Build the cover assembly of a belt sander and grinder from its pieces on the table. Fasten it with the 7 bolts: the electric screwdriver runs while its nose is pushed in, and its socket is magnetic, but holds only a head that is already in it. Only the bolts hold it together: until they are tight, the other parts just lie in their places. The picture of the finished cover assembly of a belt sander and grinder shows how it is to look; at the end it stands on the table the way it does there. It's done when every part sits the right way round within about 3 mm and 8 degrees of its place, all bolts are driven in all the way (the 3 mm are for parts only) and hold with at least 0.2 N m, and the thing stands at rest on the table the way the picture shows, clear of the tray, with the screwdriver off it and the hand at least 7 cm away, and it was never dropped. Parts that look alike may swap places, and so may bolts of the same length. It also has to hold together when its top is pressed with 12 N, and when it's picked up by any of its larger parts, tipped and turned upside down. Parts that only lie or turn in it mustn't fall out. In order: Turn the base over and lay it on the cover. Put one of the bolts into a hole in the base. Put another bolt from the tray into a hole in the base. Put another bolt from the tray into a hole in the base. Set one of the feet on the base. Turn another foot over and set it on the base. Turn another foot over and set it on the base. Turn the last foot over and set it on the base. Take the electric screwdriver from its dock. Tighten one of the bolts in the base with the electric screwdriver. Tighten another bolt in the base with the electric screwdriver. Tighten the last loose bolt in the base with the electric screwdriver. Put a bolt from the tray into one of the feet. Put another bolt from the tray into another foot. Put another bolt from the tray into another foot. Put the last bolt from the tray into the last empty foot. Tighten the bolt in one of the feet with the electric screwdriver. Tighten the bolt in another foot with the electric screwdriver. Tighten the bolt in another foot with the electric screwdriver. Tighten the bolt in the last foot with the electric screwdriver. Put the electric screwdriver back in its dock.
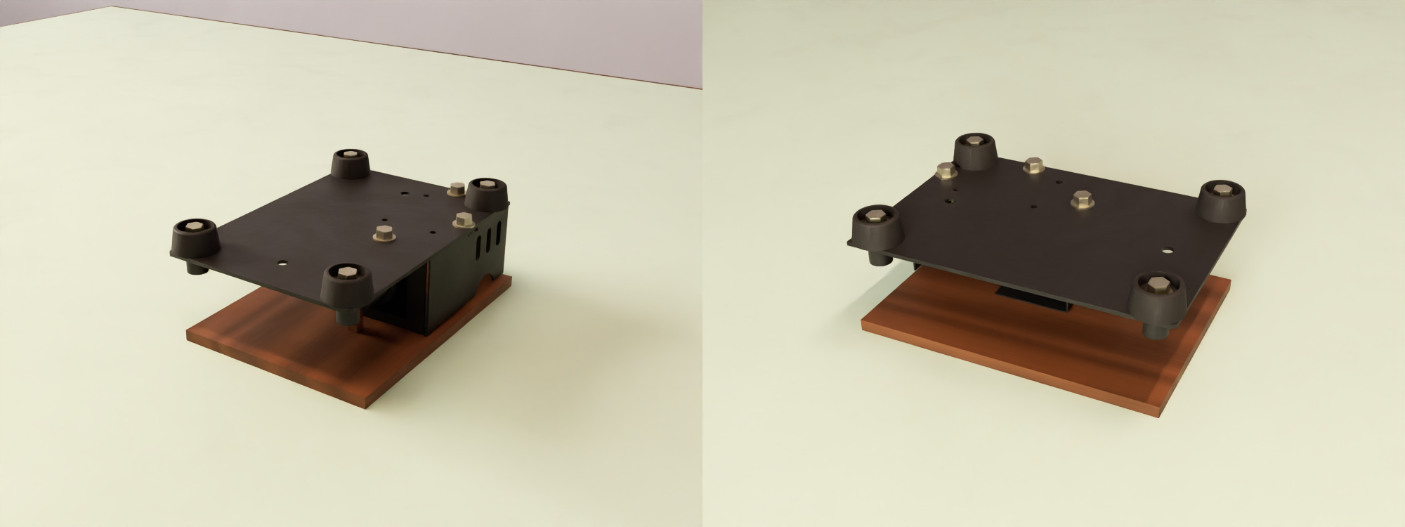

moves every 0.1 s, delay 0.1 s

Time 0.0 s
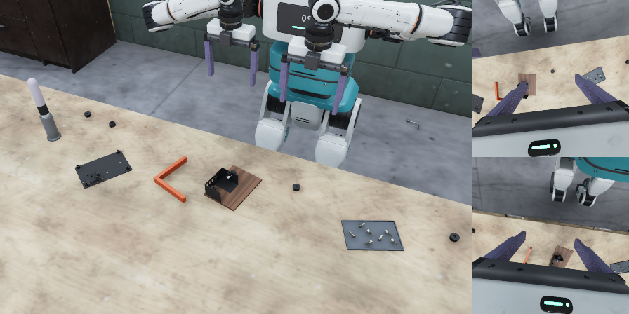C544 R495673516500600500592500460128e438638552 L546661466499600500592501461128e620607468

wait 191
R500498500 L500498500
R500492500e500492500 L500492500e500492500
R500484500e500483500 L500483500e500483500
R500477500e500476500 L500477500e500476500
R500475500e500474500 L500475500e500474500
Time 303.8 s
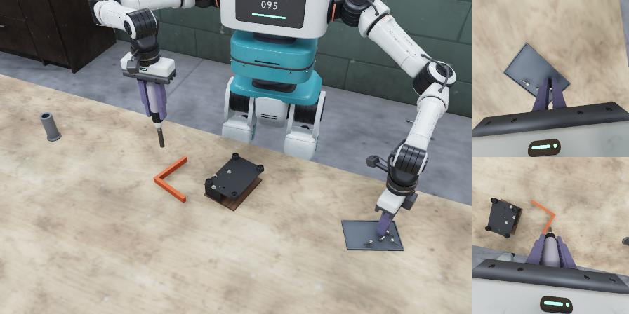C544 R443675475500600500405500532029e404625536 L597731417500600500564500577009e631653483

L500501500
hold
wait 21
L500499500
L500492500
L498485500500500501500
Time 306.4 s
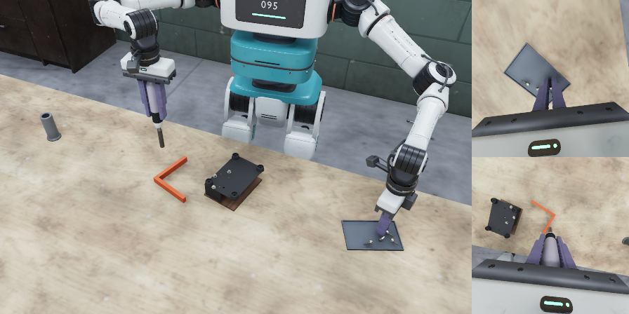C544 R443675474500600500405500532029e404625536 L597730417500600500564500577008e631653483

L489482502501499504500
L476483503502497508500
L462484504503496512500
L452486506504495515500
L448488507505494517500
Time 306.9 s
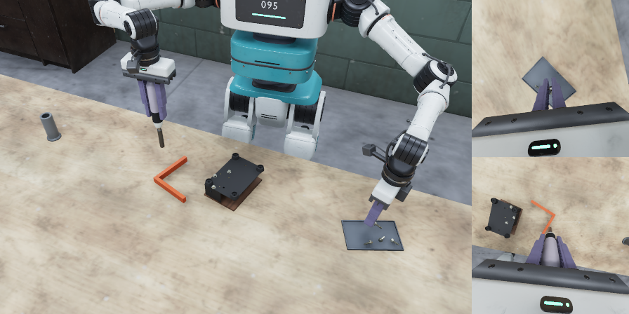C544 R443675474500600500405500532029e404625536 L585721419486599503560506580008e631652482

L447489507506494518500
L447489507507494519500
L446489508508493520500
L446489509508493521500
L445488509508494521500
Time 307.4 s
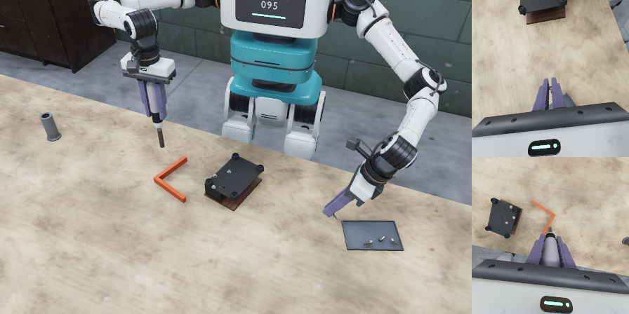C544 R443675474500600500405500532029e404625536 L556715422453587511546513588008e625657480

L446488508509494521500
L447488507510494521500
L447488507510495521500
L448488506510495520500
L449489506510496519500
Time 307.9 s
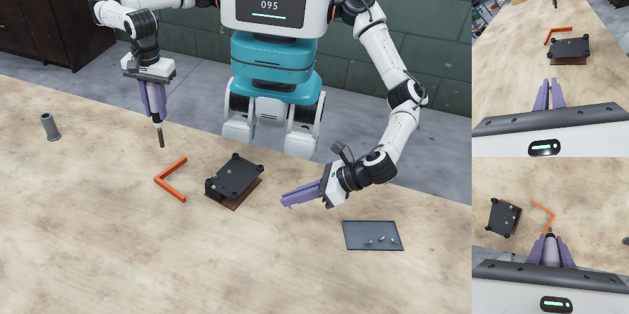C544 R443675474500600500405500532029e404625536 L526709427422560518531512594008e616666480

L450491506510496518500
L449492506510497517500
L449493507509497516500
L454496508508498514500
L463499508506498511500
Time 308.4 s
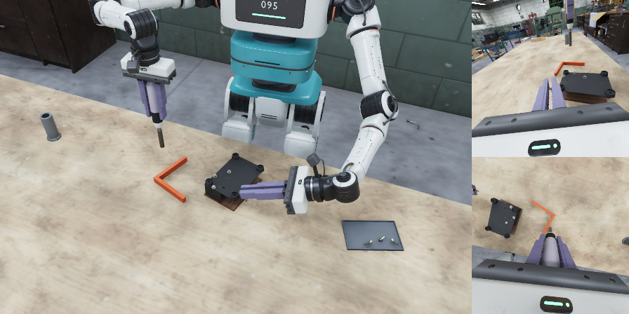C544 R443675474500600500405500532029e404625536 L499704430406528522523502597008e599675481

L476504508504499506500
L489509507
L497507504500500501500
hold
hold
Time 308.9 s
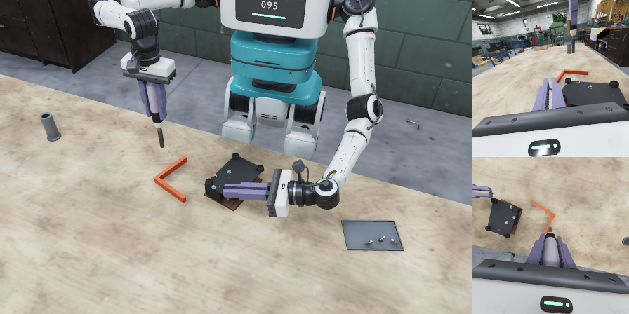C544 R443675474500600500405500532029e404625536 L490707433404519522522500598008e590678483

hold
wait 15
L498499502
L494499507
L489500514
L485500521e503513513
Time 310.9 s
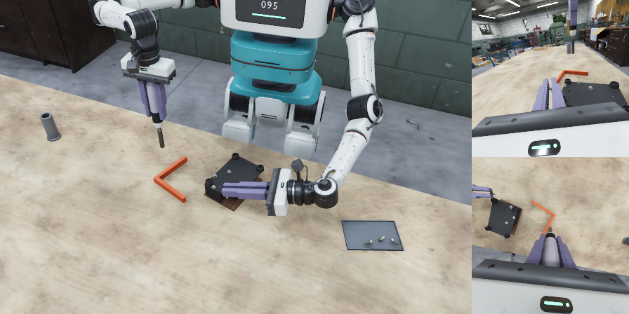C544 R443675474500600500405500532029e404625536 L489706434404519522522500598008e590679484

L482500526
L480499527
L481499525
L484500521
L488502516
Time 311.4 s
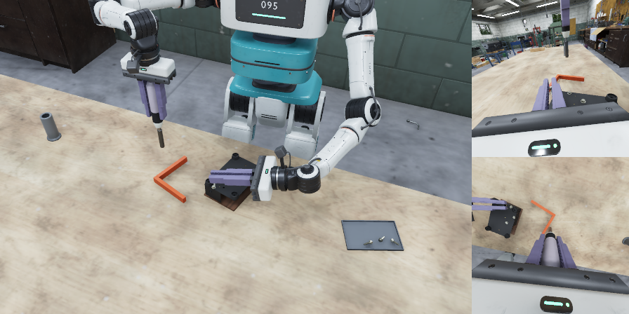C544 R443675475500600500405500532029e404625536 L479706447404519522522500598008e591685490

L494504509
L499505503
L501504500
L501503499
L501502500
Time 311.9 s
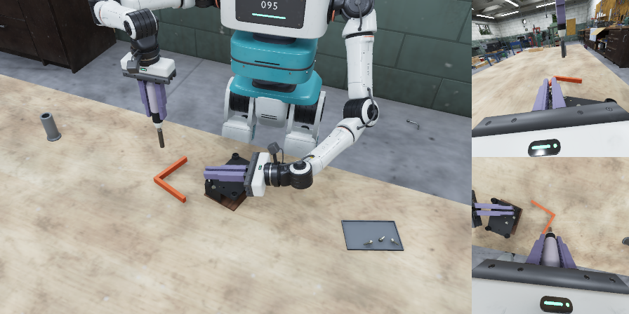C544 R443675474500600500405500532029e404625536 L476708451404519522522500598008e591687492

L500502500
L500503500
L500503499
L500504499
L500505500
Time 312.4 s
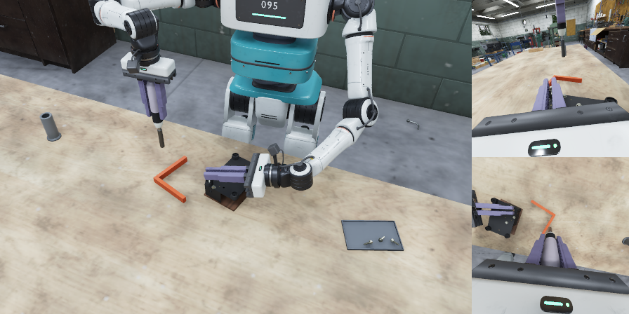C544 R443675475500600500405500532029e404625536 L476709451404518522522500597008e590687492

L500505500
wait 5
L501505499
L501504499
L502504499
L502503499
hold
L503502499
L503503498
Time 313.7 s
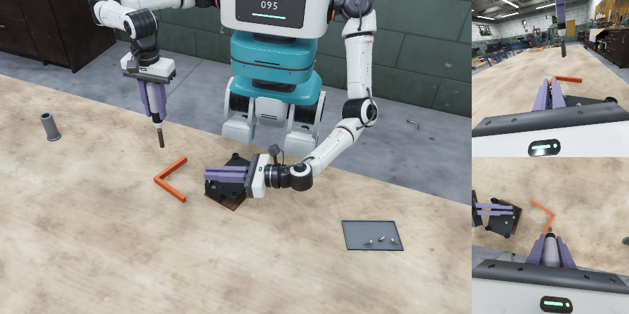C544 R443675475500600500405500532029e404625536 L476709451404518522522500597008e590687492

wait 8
L502503499
L501503500
hold
L500502500
L499502500
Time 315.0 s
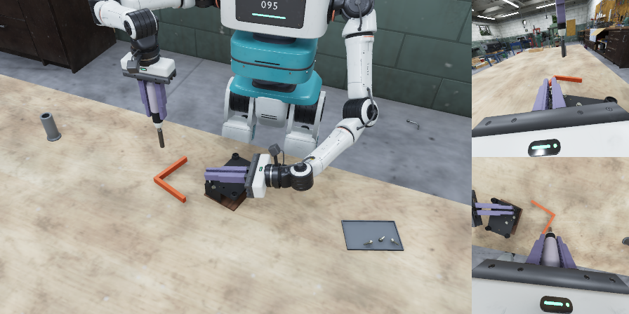C544 R443675475500600500405500532029e404625536 L476709451404518522522500598008e590687492

L499502501
L498502501
hold
L499501500
hold
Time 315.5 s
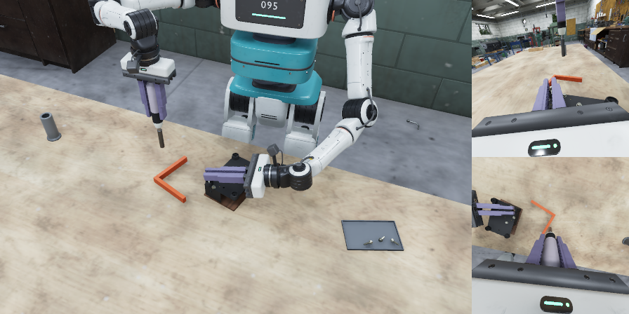C544 R443675474500600500405500532029e404625536 L476710451404519522522500598008e590687492

L499500500
hold
hold
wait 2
L501501501
L501503501
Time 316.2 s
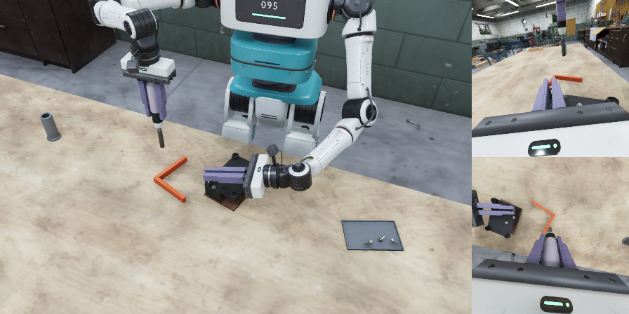C544 R443675474500600500405500532029e404625536 L475710451404519522522500598008e590687492

L502505500
L501505500
L501505500
hold
hold
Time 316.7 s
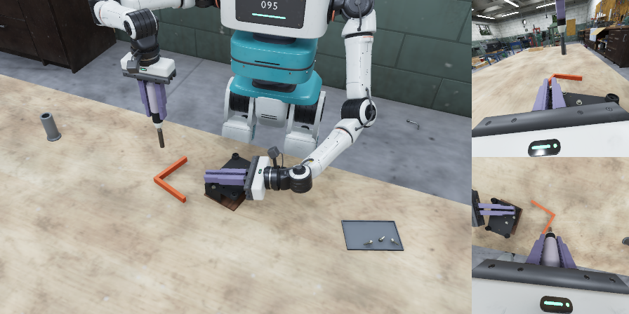C544 R443675475500600500405500532029e404625536 L476712451404518522522500598008e589687493

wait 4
L500502501
L499502501
hold
L500501500
L501501500
L502501500
hold
L501501501500500499500
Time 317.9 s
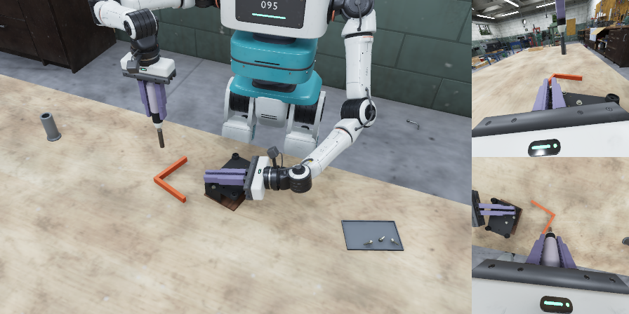C544 R443675475500600500405500532029e404625536 L476712452404518522522500598008e589687493

hold
L500501501
hold
hold
L501501500
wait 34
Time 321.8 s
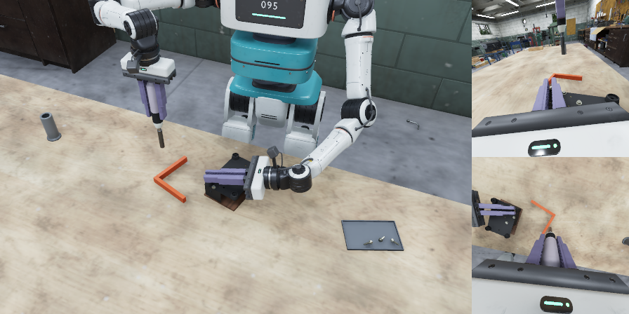C544 R443675475500600500405500532029e404625536 L476712452404519522522500598008e589687493

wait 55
L501501500500500500514
L501501500500500500506
hold
hold
hold
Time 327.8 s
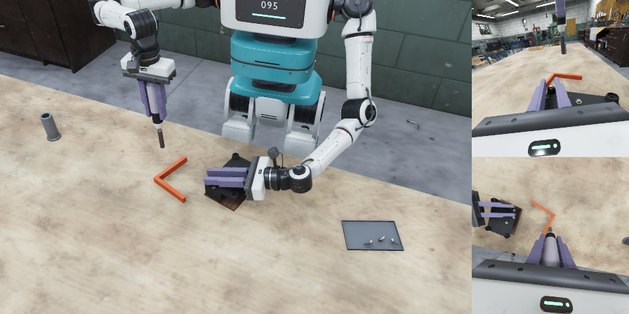C544 R443675474500600500405500532029e404625536 L476712452404519522522500598020e590688493

hold
hold
L501495500
L504488500500500499496
L515489497502499495500
L529496492505498490500
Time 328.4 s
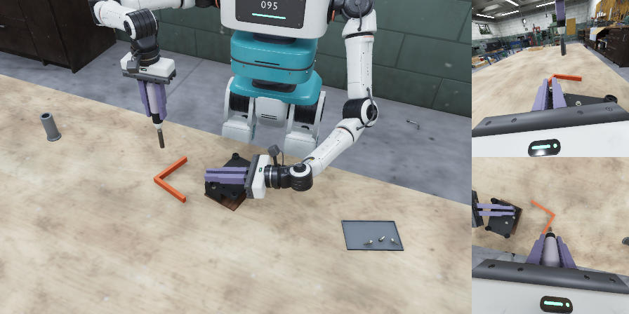C544 R443675474500600500405500532029e404625536 L477710452404519522522500598010e591687493

L542503488508497485500
L550506487509496482500
L553506487509495481500
L553505487509494481500
L553506487509493480500
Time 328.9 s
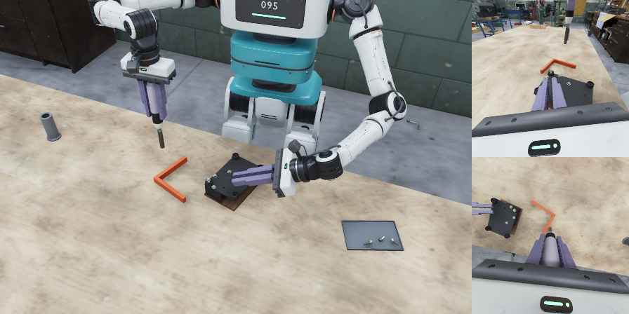C544 R443675474500600500405500532029e404625536 L496710447410540520514483598010e610679488

L552506487509493480500
L552506488508492481500
L554507488507491481500
L555506488507490481500
L555506487506489481500
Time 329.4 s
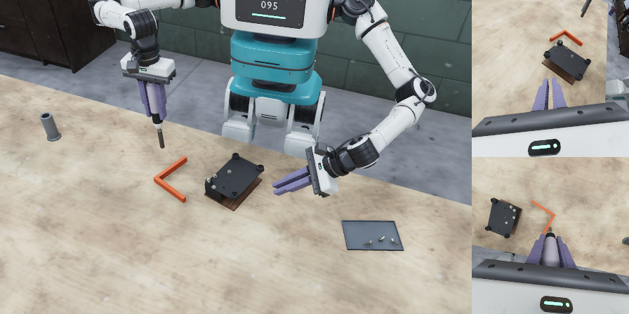C544 R443675474500600500405500532029e404625536 L528714439429569516488466593010e625666486

L555507487505489481500
L554506487504488481500
L554505486504487481500
L555505485503487481500
L556506486502487481500
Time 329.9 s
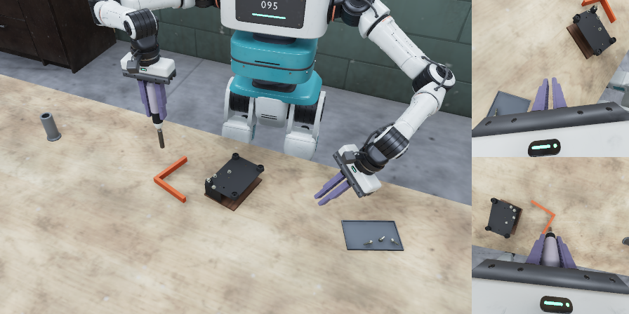C544 R443675475500600500405500532029e404625536 L558717432454588510455467583010e633656486

L555505487501487482500
L555504488500486482500
L556504488499486482500
L552504488498487484500
L546504489498488486500
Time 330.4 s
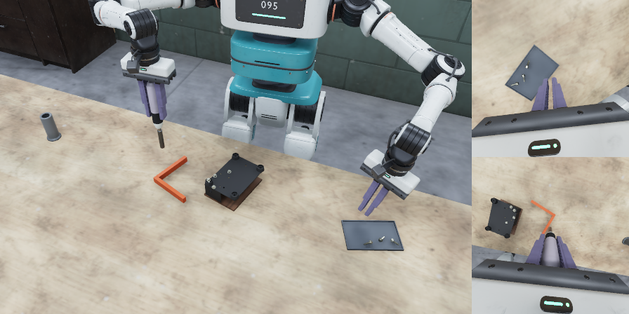C544 R443675475500600500405500532029e404625536 L588720425484599503427486567010e638650487

L532507493498491489500
L515510497
L504509499500499498500
L500505500
hold
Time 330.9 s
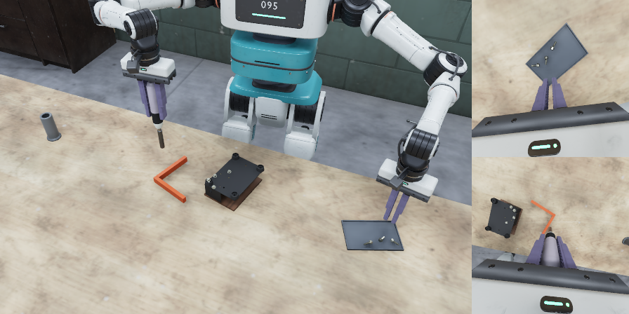C544 R443675475500600500405500532029e404625536 L603723421500600500418500557010e638649487

hold
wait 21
L500500500500499500504
L499500499499494500500
L496500498499488500500
L493500495499479499500
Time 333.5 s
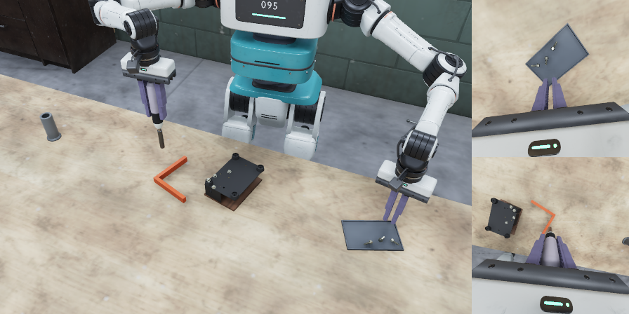C544 R443675474500600500405500532029e404625536 L602724421500600500416500554010e638649487

L490500493499471499500
L489500492499466499500
L488500491499464499500
L488499490498462499500
L488499490497462499500
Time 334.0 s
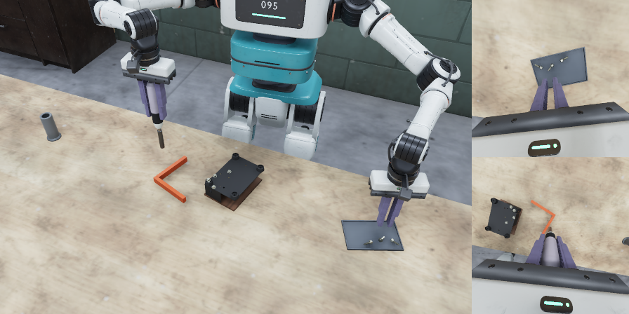C544 R443675475500600500405500532029e404625536 L597724418502600499400502503014e633652483

L488499491497462500500
L488499492497462500500
L489498491497462500500
L488499491497462500500
L488500491497462500500
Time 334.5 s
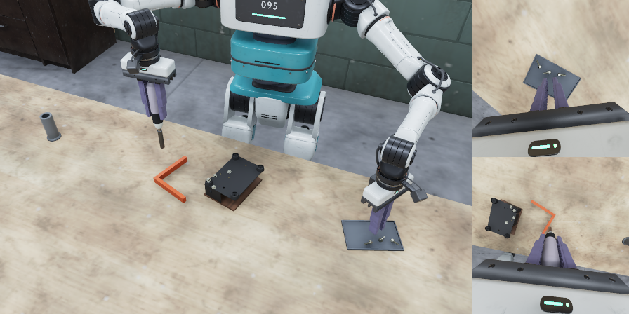C544 R443675474500600500405500532029e404625536 L591723412504600496423501436014e626654480

L488500491497462500500
L488499491496462500500
L488499491496462500500
L489500492496464501500
L490500492497468501500
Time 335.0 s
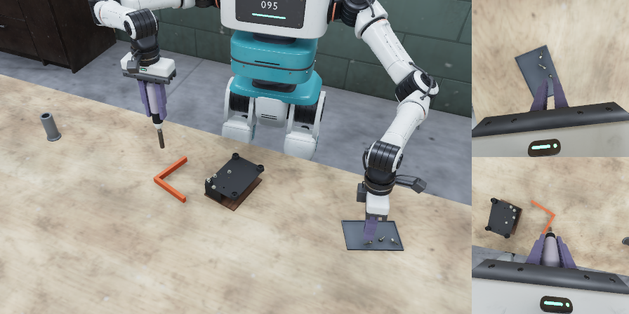C544 R443675475500600500405500532029e404625536 L584723408507600494484496401014e617657476

L493500494497476501500
L494499496498484500500
L497500499499491500500
L499500499
hold
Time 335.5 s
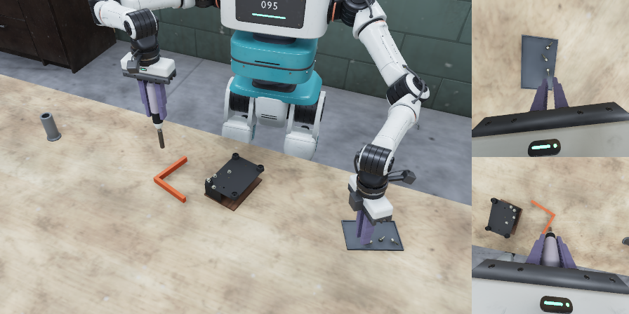C544 R443675474500600500405500532029e404625536 L580723405509599494524492403014e612658474

hold
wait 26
L501500501
L507502503
L514504505
L520506505
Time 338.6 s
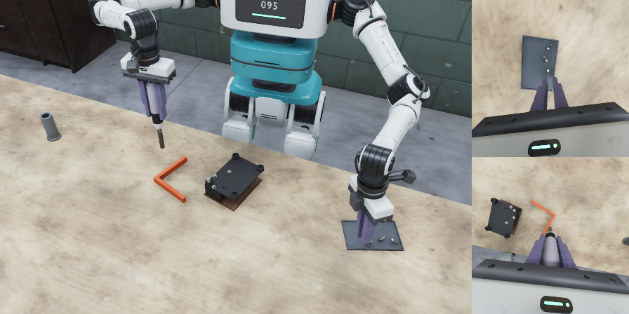C544 R443675474500600500405500532029e404625536 L581723405509599493524491403014e613658475

L522508505500499500500
L516510504
L508510502
L502509501
L501506501
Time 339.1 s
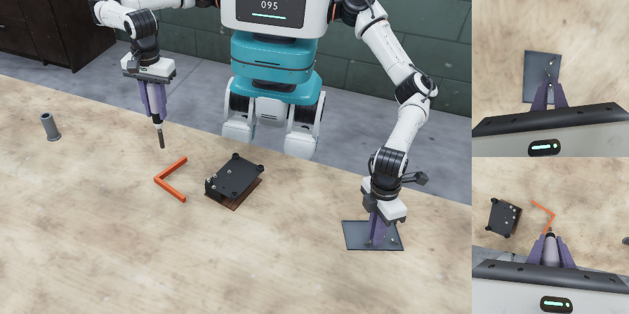C544 R443675475500600500405500532029e404625536 L590728407509599493525491404014e619659478

L500504501
L500503500
hold
hold
L499500500500500500495
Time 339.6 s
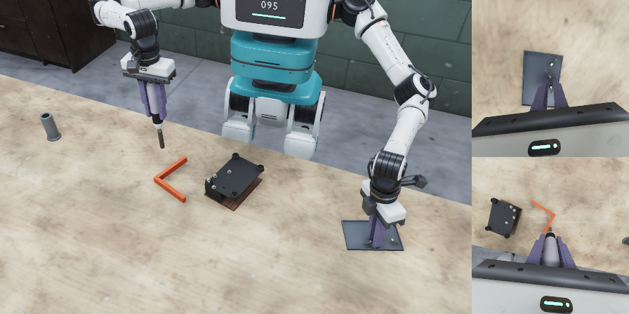C544 R443675475500600500405500532029e404625536 L590730408509599494525491404014e619660478

hold
hold
L500500500500500501505
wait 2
L500500500500500500495
hold
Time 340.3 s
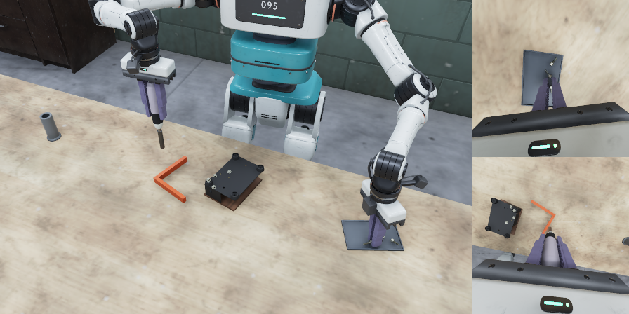C544 R443675474500600500405500532029e404625536 L590730408508599494525492404009e619660478

L500500500500500500495
hold
hold
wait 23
L501496500
L501489500
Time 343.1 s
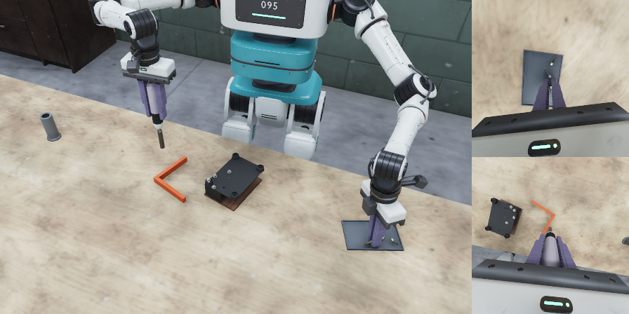C544 R443675474500600500405500532029e404625536 L590730408508599494525492404008e619660478

L497484501500503501500
L491486503500510503500
L485490503500517507500
L479494504500524510500
L476495505498529511500
